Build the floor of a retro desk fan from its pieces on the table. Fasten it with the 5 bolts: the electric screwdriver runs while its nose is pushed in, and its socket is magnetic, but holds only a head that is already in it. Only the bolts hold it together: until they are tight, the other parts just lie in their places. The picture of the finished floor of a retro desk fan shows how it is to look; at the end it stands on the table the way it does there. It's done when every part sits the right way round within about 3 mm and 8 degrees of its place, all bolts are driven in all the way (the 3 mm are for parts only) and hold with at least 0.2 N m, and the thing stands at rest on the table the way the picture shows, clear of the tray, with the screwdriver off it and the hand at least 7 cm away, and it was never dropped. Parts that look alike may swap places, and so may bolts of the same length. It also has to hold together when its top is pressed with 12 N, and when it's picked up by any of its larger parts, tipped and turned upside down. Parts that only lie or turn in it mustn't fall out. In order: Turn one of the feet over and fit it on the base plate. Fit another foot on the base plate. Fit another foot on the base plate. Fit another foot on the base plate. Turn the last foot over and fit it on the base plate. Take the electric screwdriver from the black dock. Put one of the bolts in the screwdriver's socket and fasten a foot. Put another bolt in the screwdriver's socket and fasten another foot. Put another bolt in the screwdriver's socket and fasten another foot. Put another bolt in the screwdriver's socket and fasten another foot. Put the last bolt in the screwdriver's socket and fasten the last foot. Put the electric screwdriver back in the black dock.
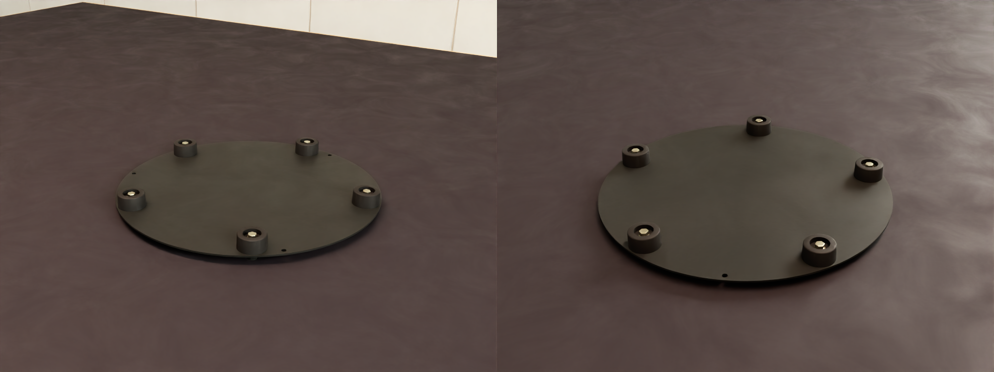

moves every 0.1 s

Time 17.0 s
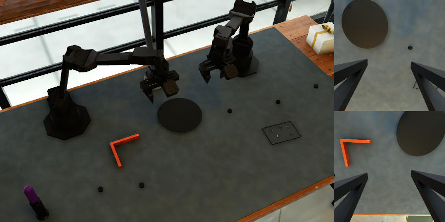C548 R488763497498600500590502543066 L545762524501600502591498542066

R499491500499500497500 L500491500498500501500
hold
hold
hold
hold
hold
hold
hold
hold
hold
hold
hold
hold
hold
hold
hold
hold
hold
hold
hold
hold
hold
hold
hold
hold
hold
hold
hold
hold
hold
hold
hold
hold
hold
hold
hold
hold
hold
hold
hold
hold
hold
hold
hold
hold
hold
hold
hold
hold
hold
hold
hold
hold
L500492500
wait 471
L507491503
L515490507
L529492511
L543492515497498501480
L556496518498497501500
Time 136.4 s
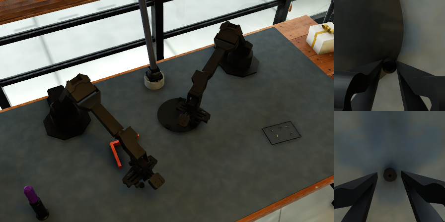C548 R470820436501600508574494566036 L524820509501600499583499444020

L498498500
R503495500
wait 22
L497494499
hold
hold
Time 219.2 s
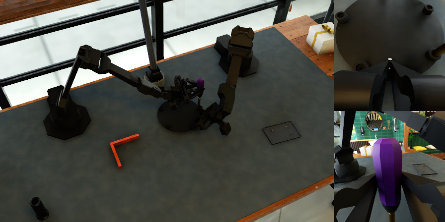C548 R538780530598505520519508402030 L529822518450580534558502581002

R501463503500499493500
R502453503500499491500
R502444503501499490500
R501436503
R499429503501499490500
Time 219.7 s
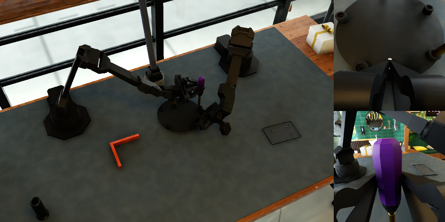C548 R538778531598505520520507402030 L529822518450580534558502581002

R499434503501499491500
R498445503501499493500
hold
hold
hold
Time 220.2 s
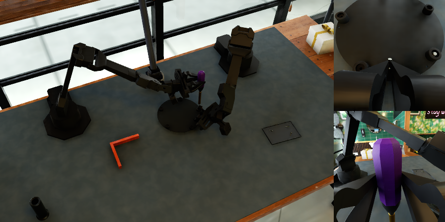C548 R538770531598504521520508402030 L529822518450580534558502581002

hold
hold
hold
hold
hold
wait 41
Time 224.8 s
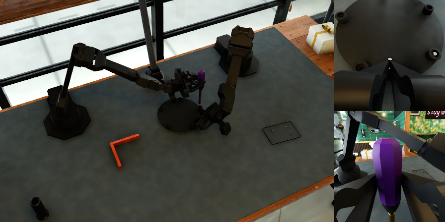C548 R538770531598504521521508402030 L529822518450580534558502581002

hold
hold
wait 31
R499465501
R496465496501500494500 L499500501499501499500
R491464490501500495500 L499493500499500500500
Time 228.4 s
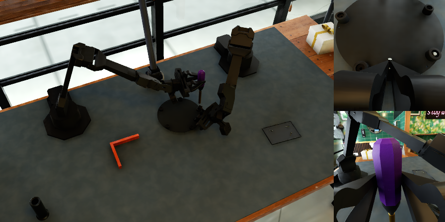C548 R538769531598504521521508403030 L529822518450580534558502581002

R485457481501501495500 L501484496497500500500
R479449471502501496500 L503474491496499501500
R475441463502502496500 L506463489496497505500
R473434458501502497500 L507451487495494510500
R475427454500503496500 L507440483494488517500
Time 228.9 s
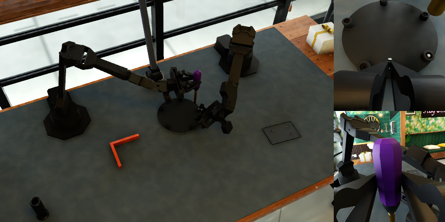C548 R531758520598505520520513403030 L530816517446578533556504583002

R480424452498504496500 L506436483494482523500
R491430450497506496500 L502437484495475529500
R501437450496507497500 L499437483495470533500
R506445454496508496500 L497440482496465534500
R508451460496508495500 L496444481497463533500
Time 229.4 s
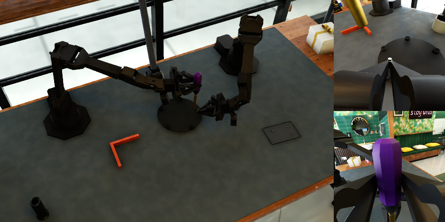C548 R530745503599509513512514402030 L530800513417555510524519595002

R509463473 L494450481499461531500
R509476487497504495500 L493457481500460529500
R506489498498502496500 L495466482502461525500
R504495504499501497500 L497474485504465520500
R502496507 L498481490504472515500
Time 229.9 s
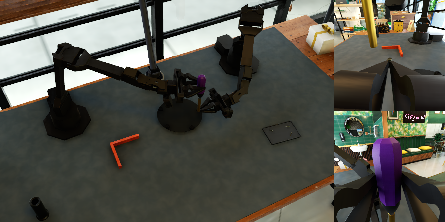C548 R532742496599508506506510401030 L528789505410523464467514593002

R501495508 L499484493503479510500
L500485496501487506500
R499491505
hold
hold
